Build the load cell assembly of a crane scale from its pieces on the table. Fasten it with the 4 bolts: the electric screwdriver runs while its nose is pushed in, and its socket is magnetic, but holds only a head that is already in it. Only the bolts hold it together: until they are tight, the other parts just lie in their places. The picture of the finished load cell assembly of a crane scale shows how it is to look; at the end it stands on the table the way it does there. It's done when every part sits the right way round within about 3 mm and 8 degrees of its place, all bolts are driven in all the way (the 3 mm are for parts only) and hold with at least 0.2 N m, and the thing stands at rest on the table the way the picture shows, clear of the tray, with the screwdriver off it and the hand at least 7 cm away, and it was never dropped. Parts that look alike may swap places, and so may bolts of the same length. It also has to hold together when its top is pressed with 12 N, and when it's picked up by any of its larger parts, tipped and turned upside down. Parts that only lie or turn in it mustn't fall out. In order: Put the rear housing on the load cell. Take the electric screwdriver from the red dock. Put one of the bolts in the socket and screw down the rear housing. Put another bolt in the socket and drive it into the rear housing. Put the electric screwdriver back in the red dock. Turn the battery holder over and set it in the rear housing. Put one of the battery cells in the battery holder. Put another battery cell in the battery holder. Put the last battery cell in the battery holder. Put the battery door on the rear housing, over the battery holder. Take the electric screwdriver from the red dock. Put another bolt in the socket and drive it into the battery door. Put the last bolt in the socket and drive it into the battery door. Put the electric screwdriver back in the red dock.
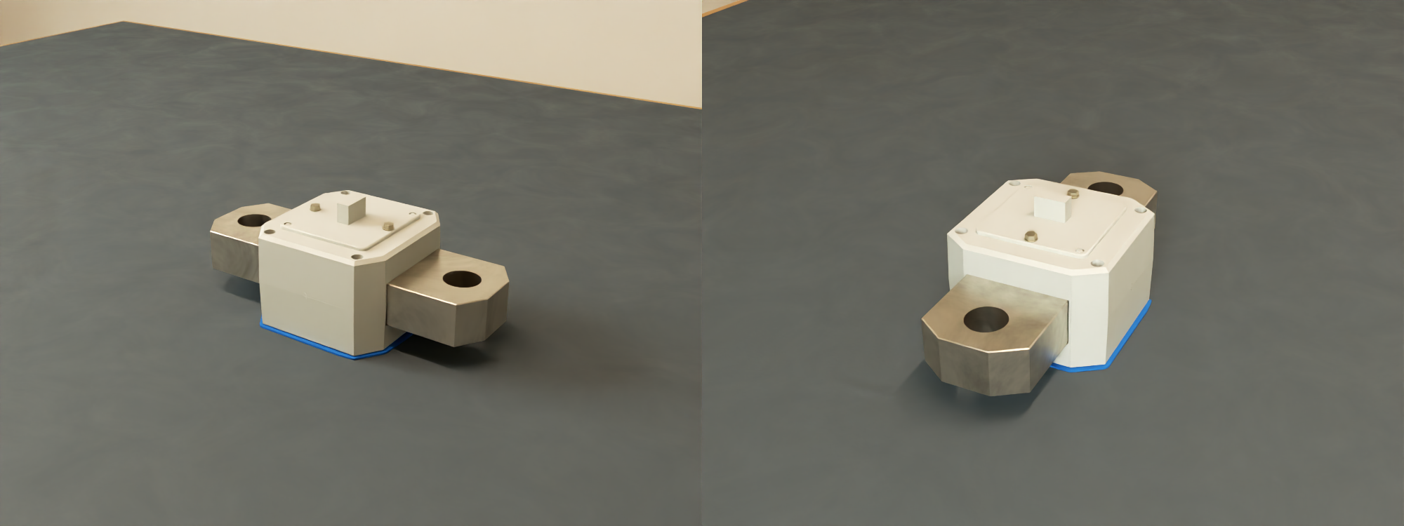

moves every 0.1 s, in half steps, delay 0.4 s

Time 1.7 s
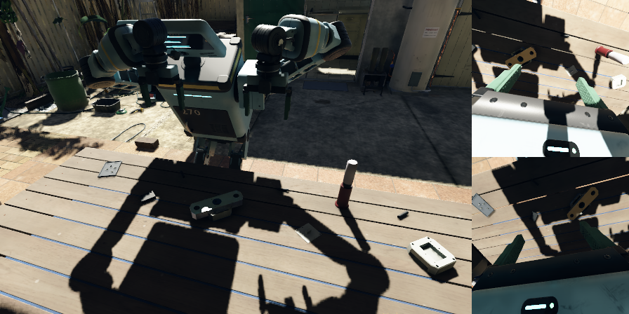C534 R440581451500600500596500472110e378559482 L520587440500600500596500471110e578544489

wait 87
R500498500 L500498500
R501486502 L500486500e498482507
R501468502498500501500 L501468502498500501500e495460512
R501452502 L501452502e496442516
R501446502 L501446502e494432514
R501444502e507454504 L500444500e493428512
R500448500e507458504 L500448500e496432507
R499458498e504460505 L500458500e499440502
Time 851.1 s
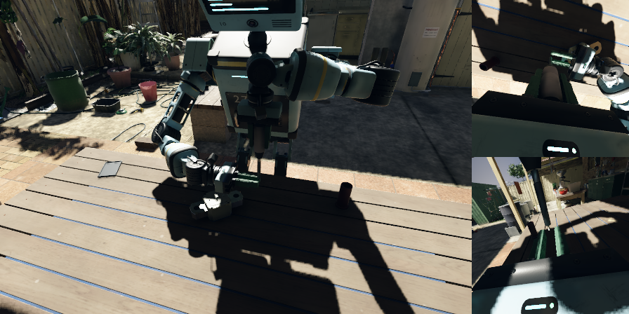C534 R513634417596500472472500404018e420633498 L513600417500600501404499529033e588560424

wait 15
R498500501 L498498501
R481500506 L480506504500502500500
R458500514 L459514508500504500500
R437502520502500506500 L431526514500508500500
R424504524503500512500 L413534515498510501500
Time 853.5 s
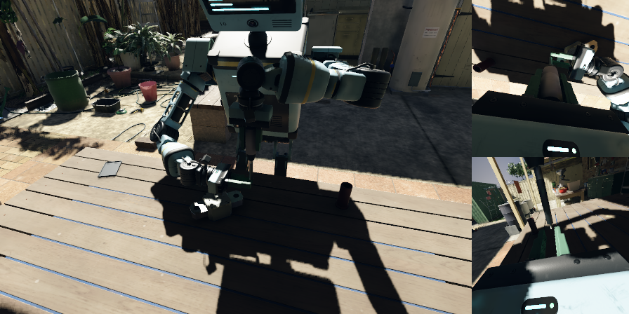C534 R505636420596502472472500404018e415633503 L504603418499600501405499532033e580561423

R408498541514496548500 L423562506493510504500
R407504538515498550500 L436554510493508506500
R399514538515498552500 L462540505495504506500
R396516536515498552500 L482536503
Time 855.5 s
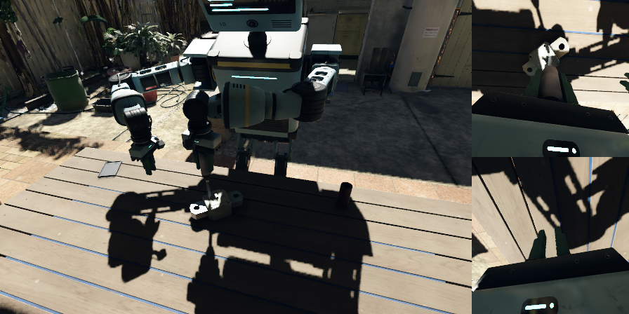C534 R414646452500600500473500404018e380585522 L470624424500600501410499544033e547571430

hold
hold
hold
hold
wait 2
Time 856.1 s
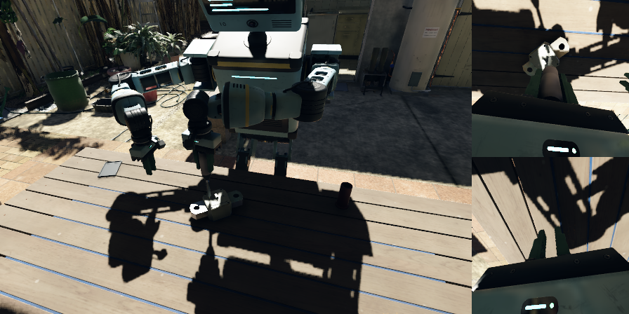C534 R414646452500600500473500404018e380585522 L470624424500600500410499544033e547571430

hold
hold
hold
hold
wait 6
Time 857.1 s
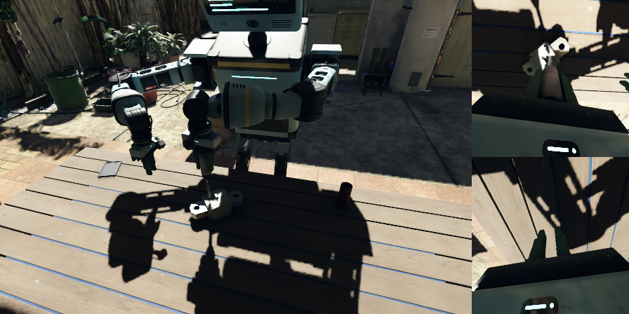C534 R414646452500600500473500404018e380585522 L470624424500600500410499544033e547571430

hold
hold
hold
hold
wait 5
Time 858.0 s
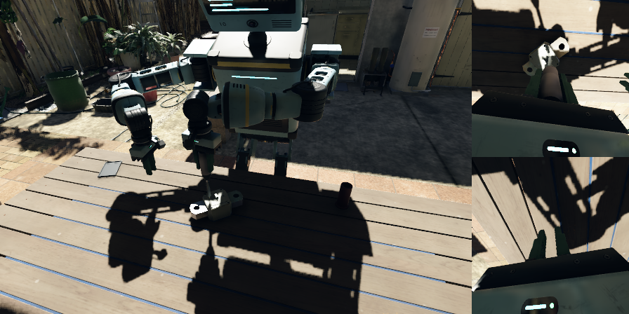C534 R414646452500600500473500404018e380585522 L470624424500600500410499544033e547571430

hold
hold
hold
hold
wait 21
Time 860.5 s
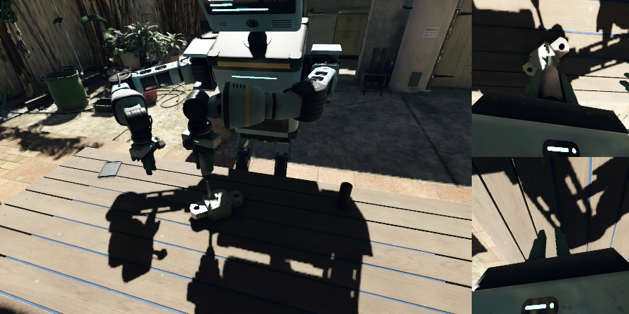C534 R414646452500600500473500404018e380585522 L470624424500600500410499544033e547571430

hold
hold
hold
hold
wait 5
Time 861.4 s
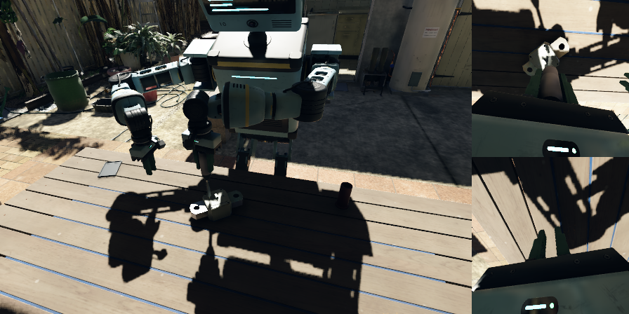C534 R414646452500600500473500404018e380585522 L470624424500600500410499544033e547571430

hold
hold
hold
hold
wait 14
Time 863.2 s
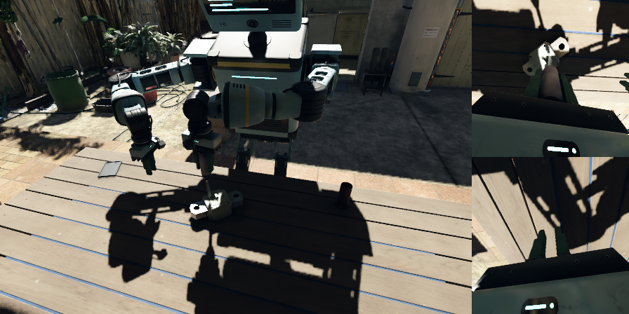C534 R414646452500600500473500404018e380585522 L470624424500600500410499544033e547571430

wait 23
L500504500
L500508500
L500506500
hold
hold
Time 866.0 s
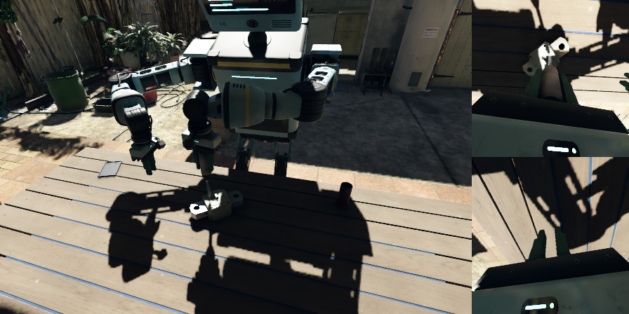C534 R414646452500600500473500404018e380585522 L470625424500600500410499544033e547572430

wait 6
L500500500
L499502498
L499502498
hold
L498500501
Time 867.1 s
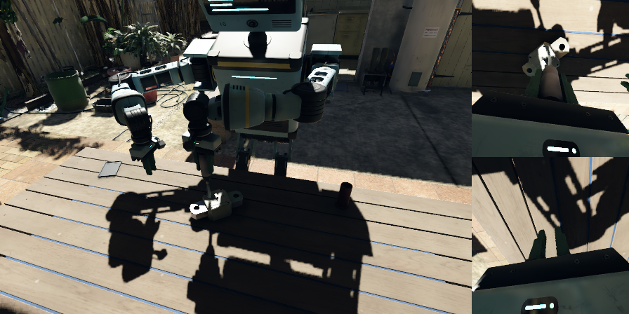C534 R414646452500600500473500404018e380585522 L470626424500600500410499544033e547572430

L498500499
hold
L499500498
L500502500
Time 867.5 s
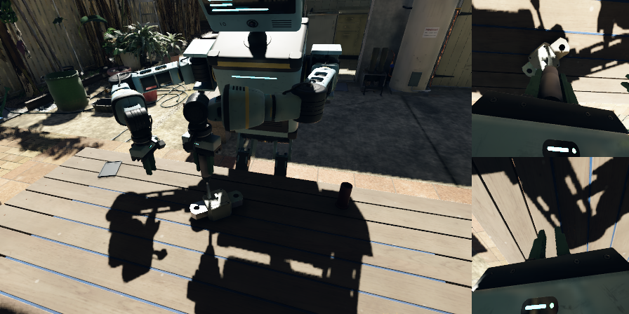C534 R414646452500600500473500404018e380585522 L470626424500600500410500544033e547572430

L500502500
L500504500
L500508500
hold
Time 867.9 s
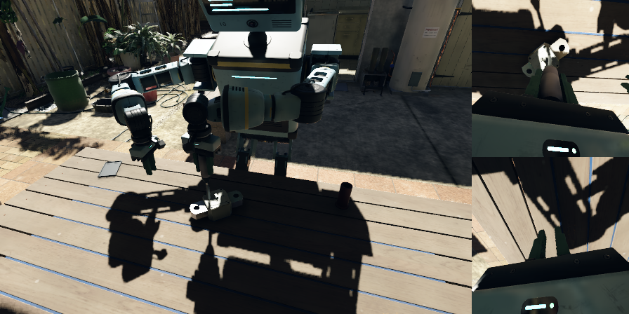C534 R414646452500600500473500404018e380585522 L470627423500600501410500544033e546573430

L500504500
hold
hold
hold
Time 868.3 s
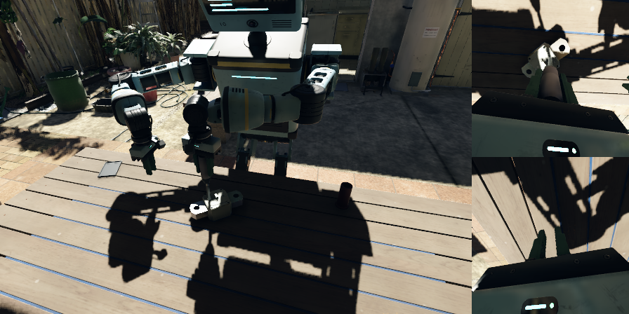C534 R414646452500600500473500404018e380585522 L470628423500600501410500544033e546573430

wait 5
L500506500
L500508500
L500508500
L500508500
L500508500
L500510500
hold
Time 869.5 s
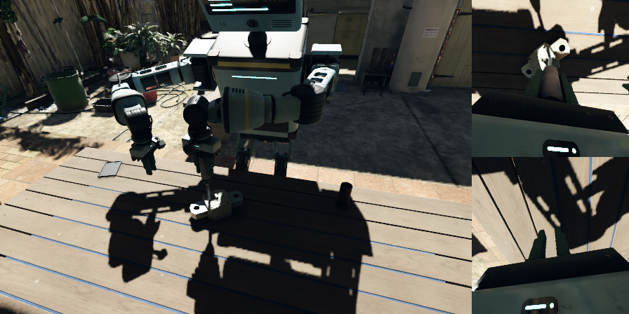C534 R414646452500600500473500404018e380585522 L470628423500600501410500544033e546573430

hold
L500508500
L500510500
hold
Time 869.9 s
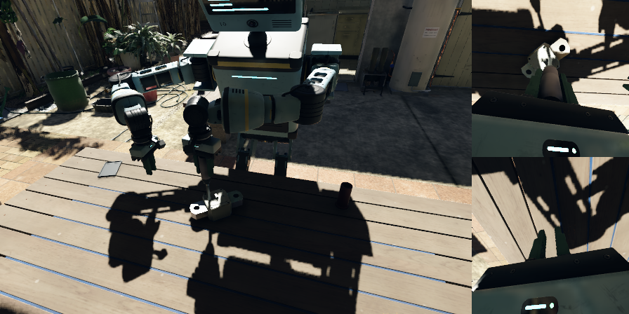C534 R414646453500600500473500404018e380585522 L470629423500600501410500544033e546574430

hold
hold
L500510500
hold
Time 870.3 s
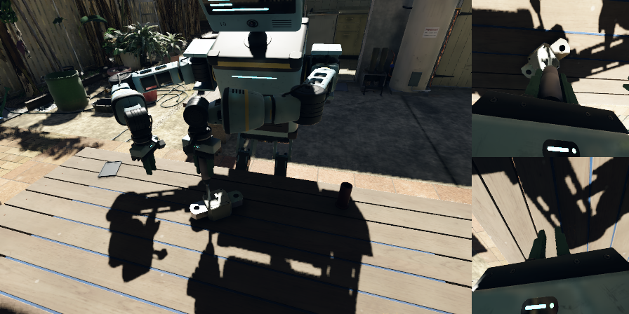C534 R414646453500600500473500404018e380585522 L470629424500600501410500544033e546574430

hold
L499510498
hold
hold
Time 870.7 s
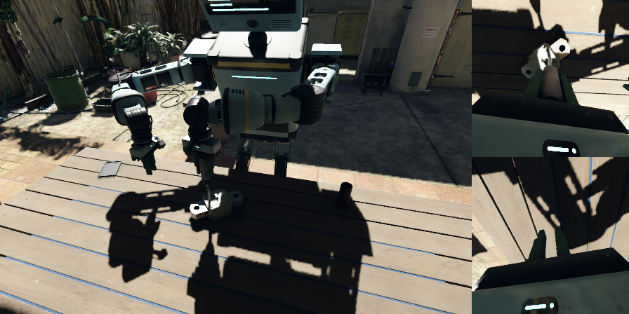C534 R414646453500600500473500404018e380585522 L470629424500600500410500544033e546574430

L500510500
hold
hold
hold
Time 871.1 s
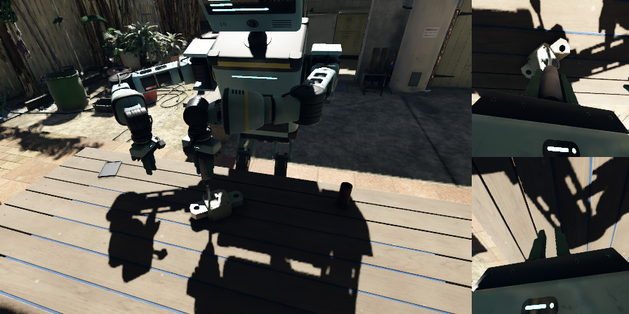C534 R414646453500600500473500404018e380585522 L470629423500600501410500544033e546574430

L500510500
hold
hold
L500510500
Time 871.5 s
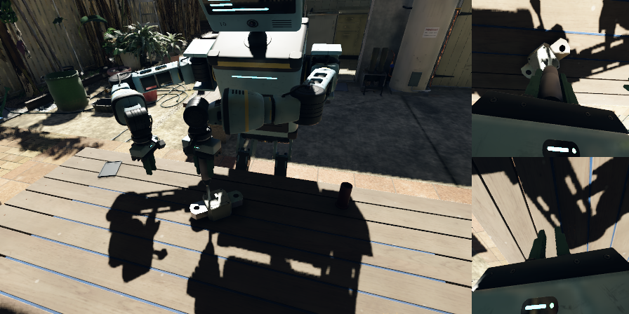C534 R414646453500600500473500404018e380585522 L470629424500600501410500544033e546574430

hold
L500510500
hold
hold
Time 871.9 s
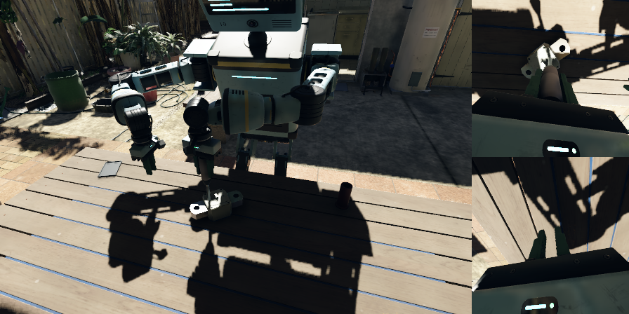C534 R414646452500600500473500404018e380585522 L470629423500600501410500544033e546574430

L500510500
hold
hold
L499510498
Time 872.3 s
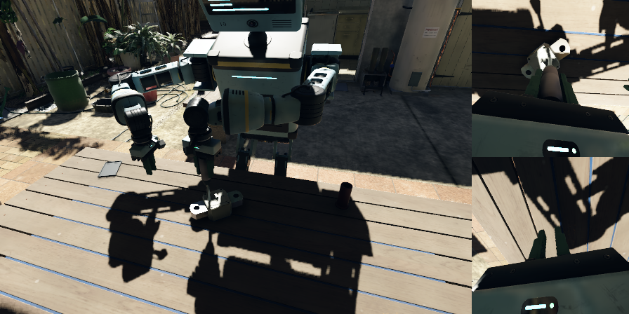C534 R414646452500600500473500404018e380585522 L470629423500600501410499544033e546574430

hold
L500510500
hold
L500510500
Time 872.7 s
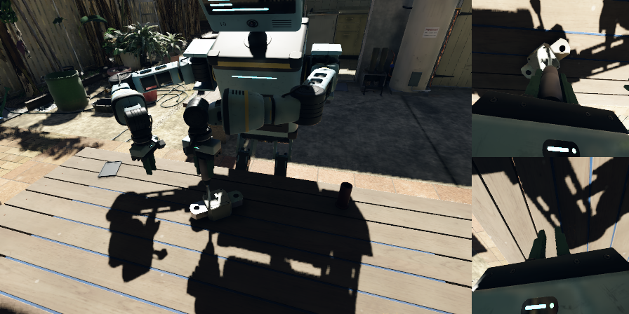C534 R414646453500600500473500404018e380585522 L470630424500600501410500544033e546574430

hold
hold
hold
hold
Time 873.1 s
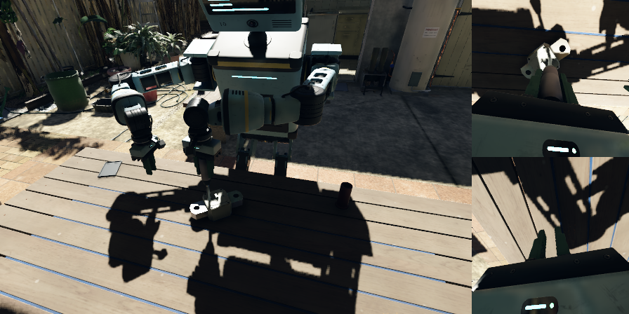C534 R414646453500600500473500404018e380585522 L470630424500600501410500543033e546574430

hold
Le500518500
hold
hold
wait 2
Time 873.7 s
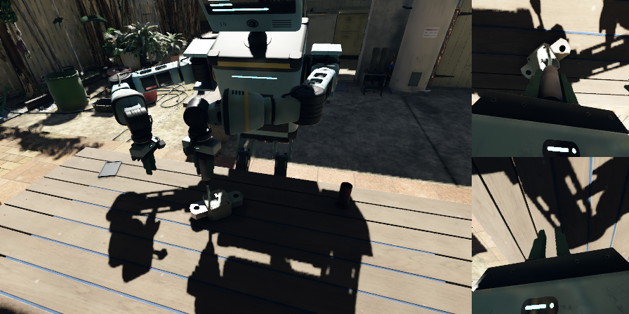C534 R414646453500600500473500404018e380585522 L470630424500600501410500544033e546574430

hold
hold
hold
hold
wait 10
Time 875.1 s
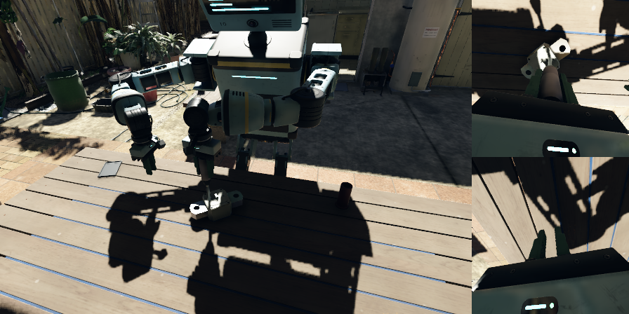C534 R414646453500600500473500404018e380585522 L470630424500600501410500544033e546576430

hold
hold
hold
hold
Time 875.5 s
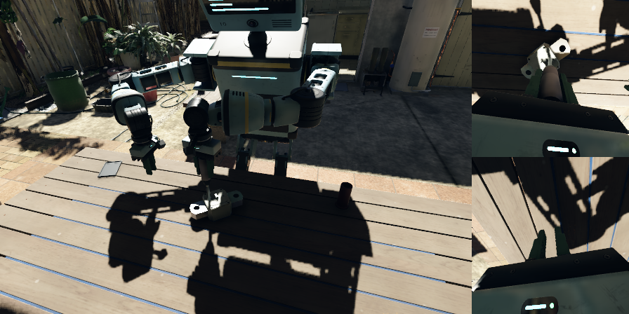C534 R414646453500600500473500404018e380585522 L470630424500600501410500544033e546576430

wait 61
L499504498
L500494500
L500474500
L502452501
L526436503
L557444504
